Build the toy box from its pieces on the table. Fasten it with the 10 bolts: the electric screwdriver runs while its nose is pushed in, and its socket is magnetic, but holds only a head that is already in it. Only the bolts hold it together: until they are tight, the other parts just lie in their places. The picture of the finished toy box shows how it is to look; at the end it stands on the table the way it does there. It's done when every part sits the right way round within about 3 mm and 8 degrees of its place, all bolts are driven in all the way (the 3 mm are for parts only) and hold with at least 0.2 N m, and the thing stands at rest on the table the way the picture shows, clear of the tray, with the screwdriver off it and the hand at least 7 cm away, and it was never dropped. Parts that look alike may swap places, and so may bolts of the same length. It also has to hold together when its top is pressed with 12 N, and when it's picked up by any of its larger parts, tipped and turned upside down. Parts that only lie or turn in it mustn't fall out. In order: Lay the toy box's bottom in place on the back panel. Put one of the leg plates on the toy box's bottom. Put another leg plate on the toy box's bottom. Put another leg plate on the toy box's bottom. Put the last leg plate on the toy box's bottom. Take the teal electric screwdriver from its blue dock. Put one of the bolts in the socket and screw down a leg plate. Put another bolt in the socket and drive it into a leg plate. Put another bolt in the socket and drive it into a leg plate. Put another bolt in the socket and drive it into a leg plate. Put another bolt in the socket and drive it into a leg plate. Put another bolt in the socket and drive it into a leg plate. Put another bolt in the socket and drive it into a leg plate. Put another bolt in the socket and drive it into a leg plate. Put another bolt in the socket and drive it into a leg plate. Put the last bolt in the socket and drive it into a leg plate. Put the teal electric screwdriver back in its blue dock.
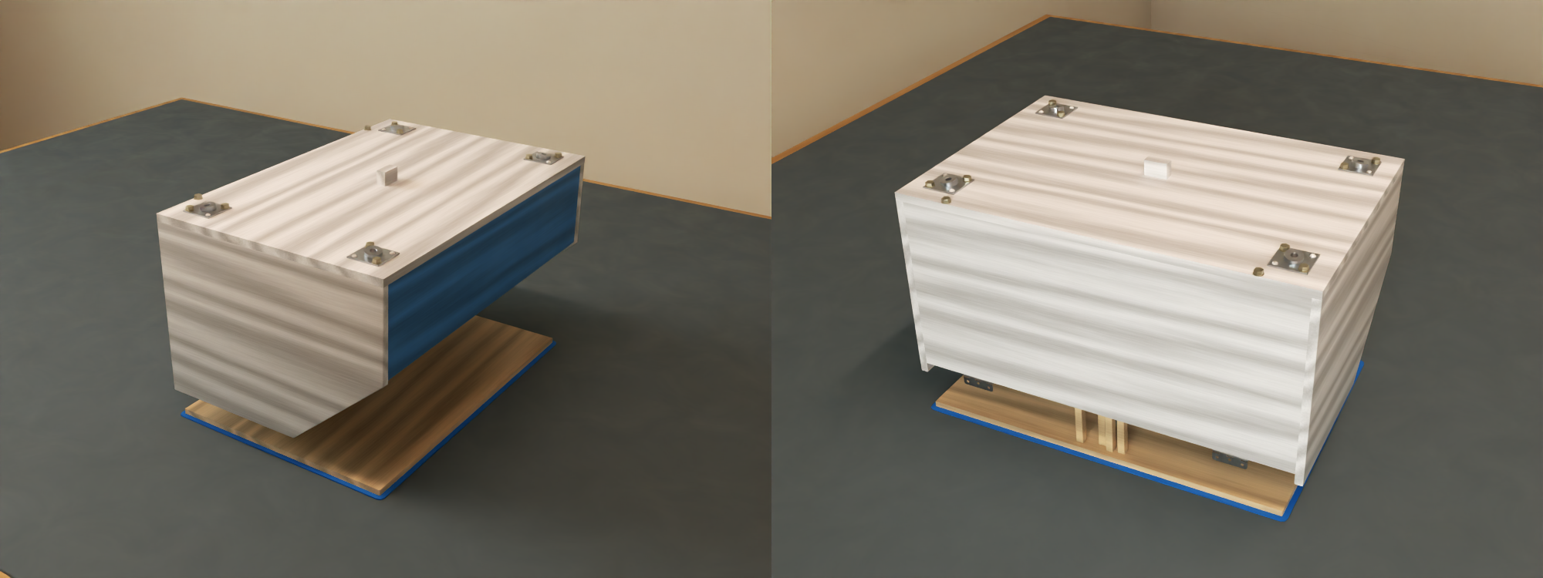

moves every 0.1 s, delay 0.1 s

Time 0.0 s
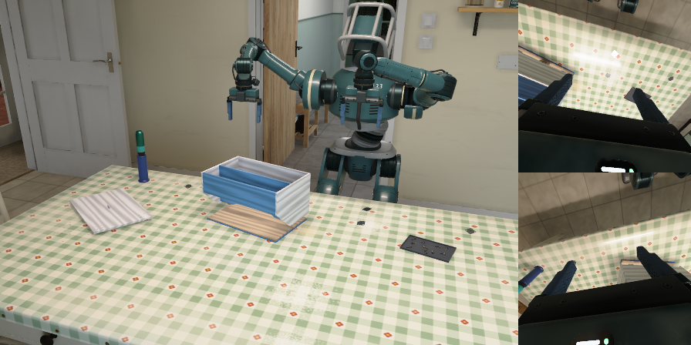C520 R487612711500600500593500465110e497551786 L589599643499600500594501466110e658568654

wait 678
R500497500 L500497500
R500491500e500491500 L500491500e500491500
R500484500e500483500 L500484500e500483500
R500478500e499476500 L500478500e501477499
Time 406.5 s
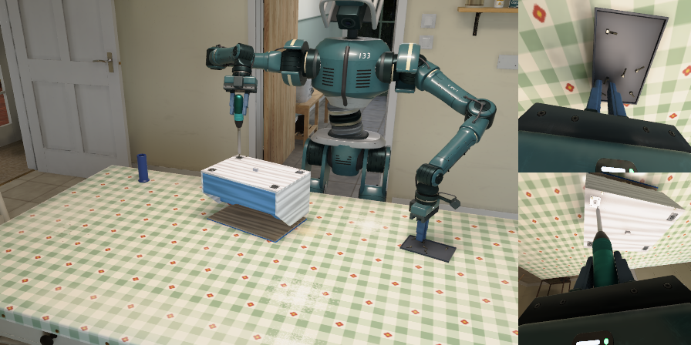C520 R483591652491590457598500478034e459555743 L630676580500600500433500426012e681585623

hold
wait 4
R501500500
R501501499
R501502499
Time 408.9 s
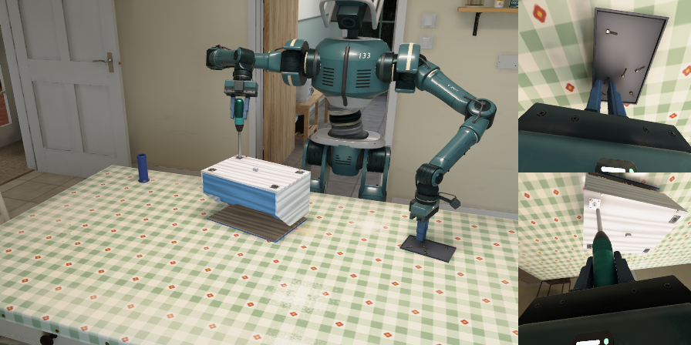C520 R483594651490590457598500478034e459555743 L630676580500600500433500426012e681585623

hold
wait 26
R501501500 L500501500
R501503500 L499502501
R500505500 L499504501
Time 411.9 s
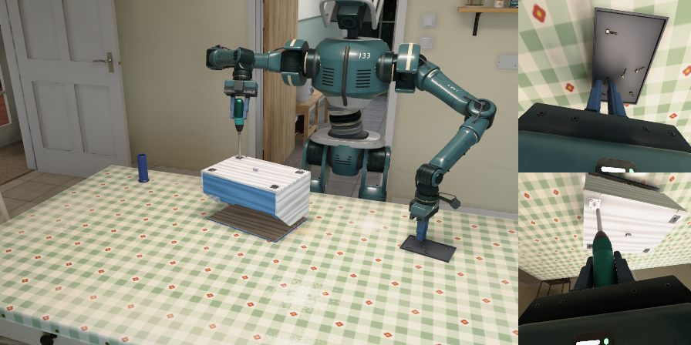C520 R483594651490590457598500478034e459555743 L630676581500600500433500426012e680585623

R500506500 L499506500
R500506500 L500506500
L500504500
L500502499
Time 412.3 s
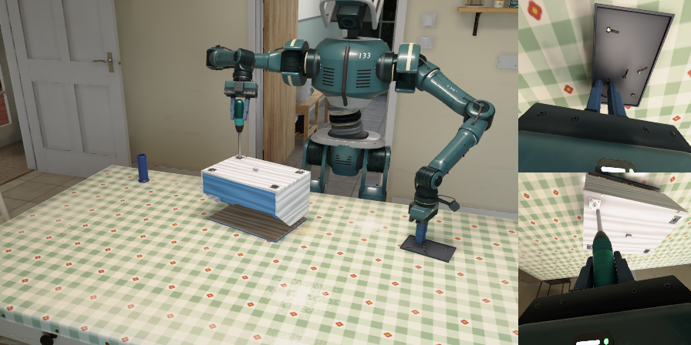C520 R483595651490590457598500478034e459556743 L630679581500600500433500426012e680586623

hold
R500505500
L500500500500500500497
hold
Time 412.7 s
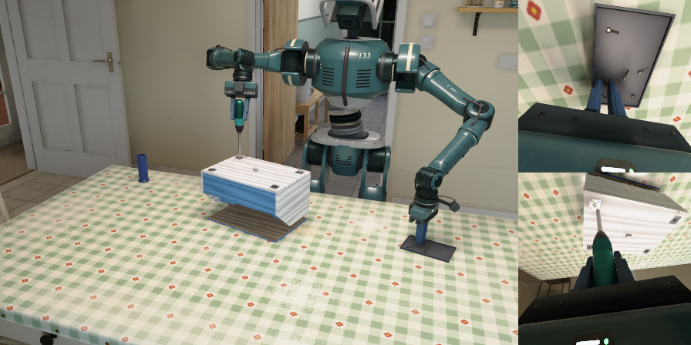C520 R483595651490590457598500478034e459556743 L630679581500600500433500426010e680586623

R500504499
L499500499500500500497
hold
hold
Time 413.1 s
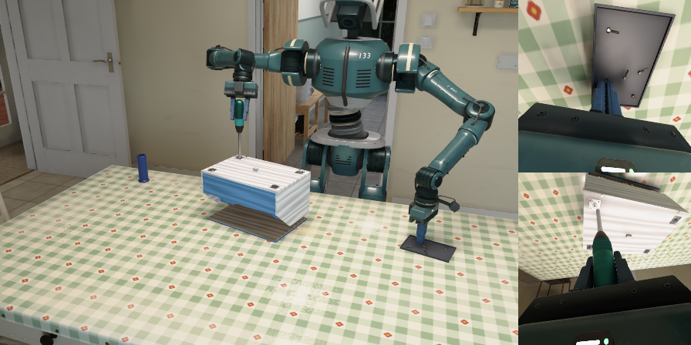C520 R483595651490590457598500478034e459556743 L630679581500600500433500426002e680586623

L500500500
L500500500500500500497
R500505500
hold
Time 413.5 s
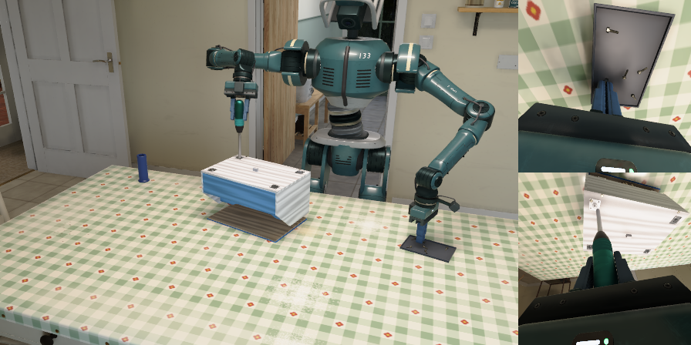C520 R483595651490590457598500478034e459556743 L630679581500600500433500426002e680586623

L500500500500500500507
hold
R500505500
hold
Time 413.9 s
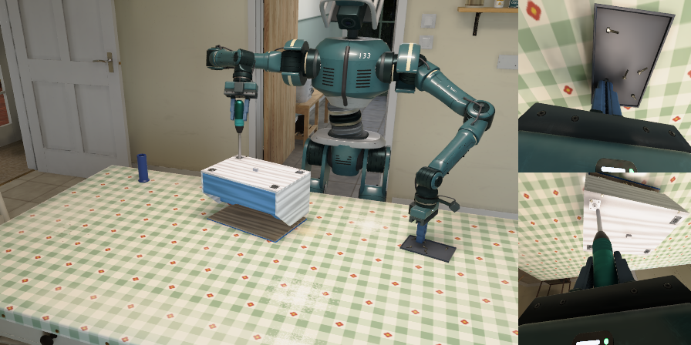C520 R483596651490590457598500478034e459556743 L630679581500600500433500426002e680586623

hold
hold
hold
hold
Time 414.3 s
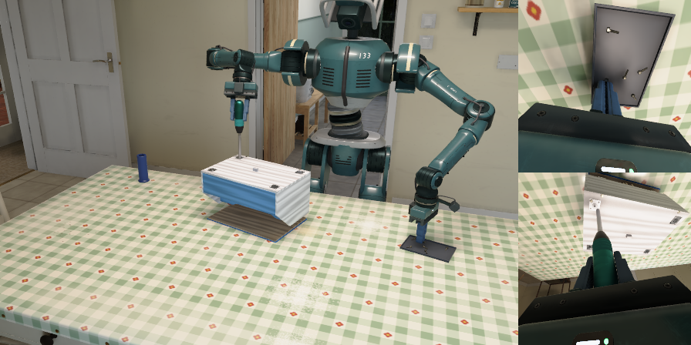C520 R483596651490590457598500478034e459556743 L630679581500600500433500426002e680586623

R500505500
hold
hold
hold
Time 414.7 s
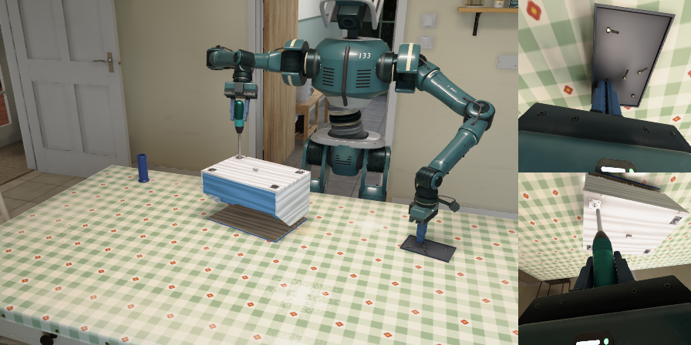C520 R483596651490590457598500478034e459556744 L630679581500600500433500426002e680586623

hold
hold
hold
hold
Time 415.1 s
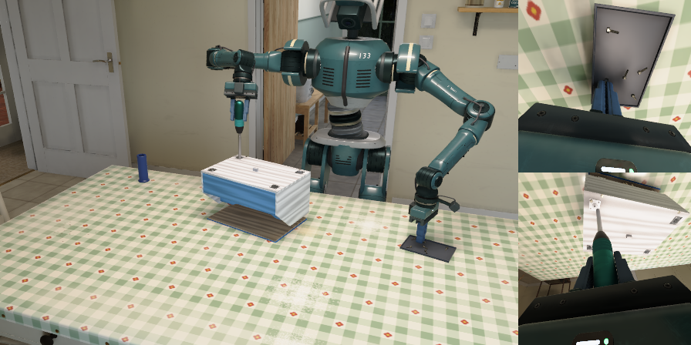C520 R483596651490590457598500478034e459556743 L630679581500600500433500426002e680586623

R500505500
hold
hold
hold
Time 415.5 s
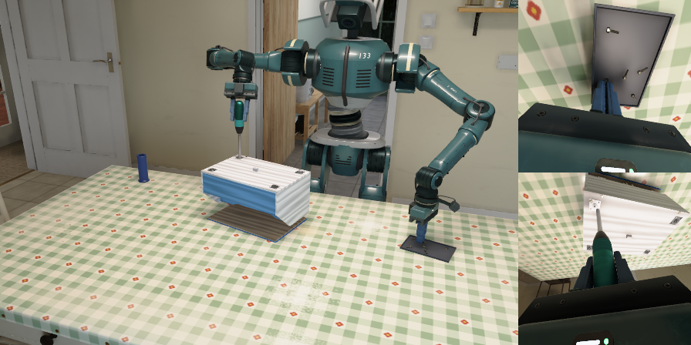C520 R483596651490590457598500479034e459556743 L630679581500600500433500426002e680586623

hold
hold
R500505500
hold
hold
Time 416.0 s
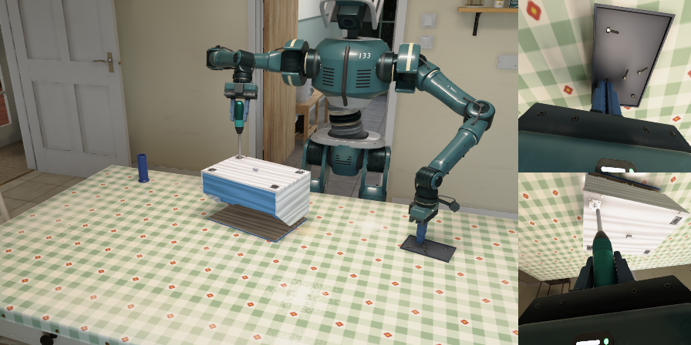C520 R483596651490590457598500478034e459556744 L630679581500600500433500426002e680586623

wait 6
R500503500
R500501501
R500499501
R500497501
R500495501
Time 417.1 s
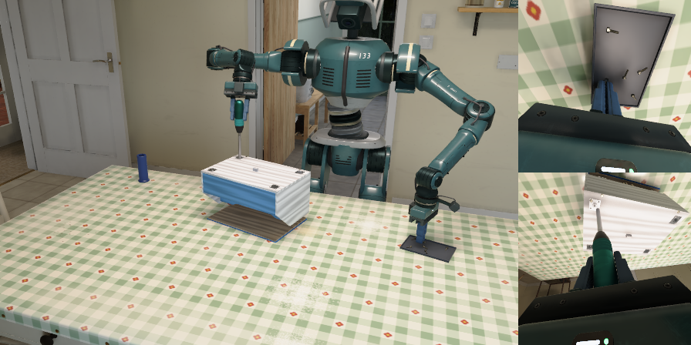C520 R483595651491590457598500478034e459556744 L630679581500600500433500426002e680586623

R500491501 L500500500
R500489500
R500490499
R500492499
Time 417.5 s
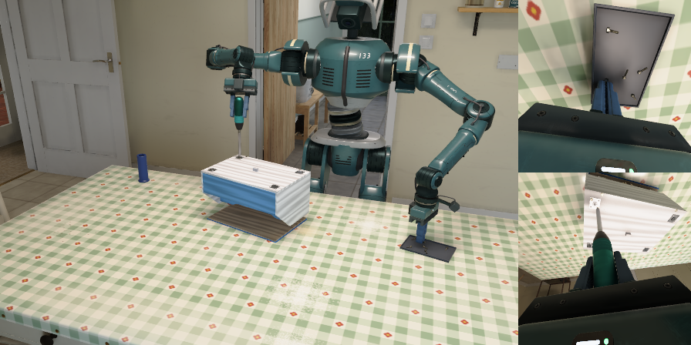C520 R483592651491590457598500478034e459555743 L630679581500600500433500426002e680586623

R500494500
hold
hold
hold
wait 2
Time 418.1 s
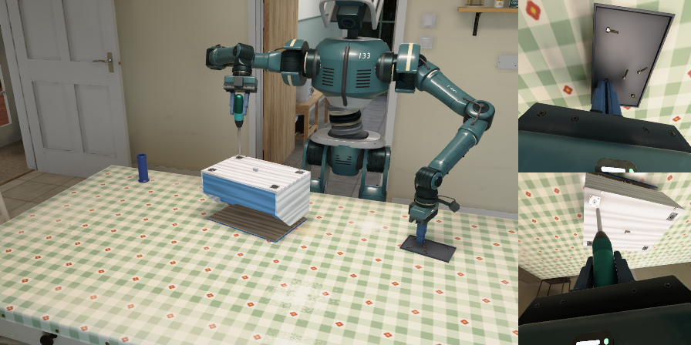C520 R483590651491590457598500478034e459555743 L630679581500600500433500426002e680586623

hold
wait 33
R500497500 L500496500
R501494499 L500491500
R505492497 L499484500501502500500
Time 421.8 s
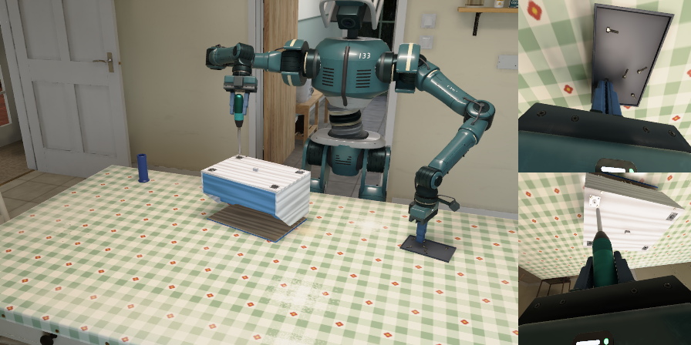C520 R483589651491590457598500478034e459555742 L630677581500600500433500426002e680585623

R511491495500501500500 L497478502502505501500
R519491491500502500500 L494476504504512504500
R526491487500502500500 L489478506506520506500
R532493484500503500500 L483482509508528509500
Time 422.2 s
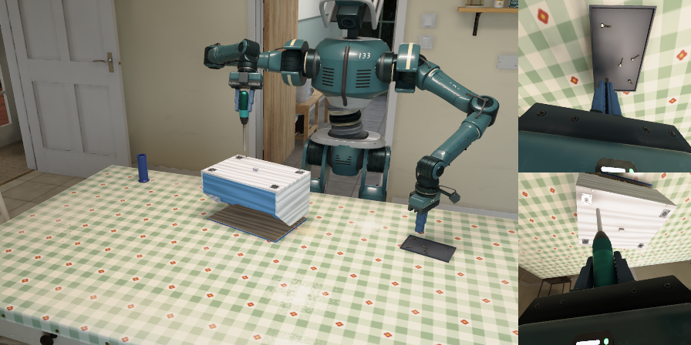C520 R491586647490590458597500476034e457552733 L627667582495600506421500439002e683581623

R535495483500503500500 L479485512510535513500
R538496482500503500500e502482453 L477487513510539516500
R539496482500503500500 L476487514508540519500
R538497482500503500500 L476487514506539521500
